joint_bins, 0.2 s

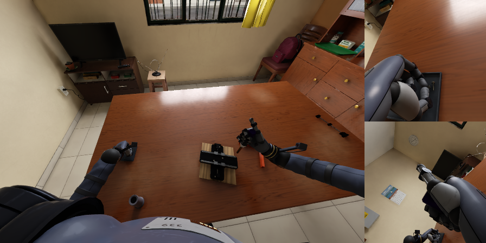R joints 64 63 -111 93 38 66 119, 435 -176 270, -33 90 27, 94 31 12, 0, tips 68 95 78, 21 33 76, 6 29 64, -11 26 58, -27 35 69. L joints -22 27 4 113 5 -58 54, 406 373 7, 12 -15 -98, -79 -61 -1, 0, tips 18 -40 105, 19 -54 107, 6 -45 65, -10 -42 58, -21 -41 53. Torso joints 745. Base. Head 9 50. Camera 127 13 692, 63 10 -77, 16 -99 0

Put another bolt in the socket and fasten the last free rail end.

128 128 128 128 128 127 128 0 128 128 128 128 128 128 128 128 128 128 128 128 128 128 128 128 129 129 129 129 127 128 0 129 127 127 129 129 128 128 128 128 128 127 128 128 128 128 128 128 128 128 128 128
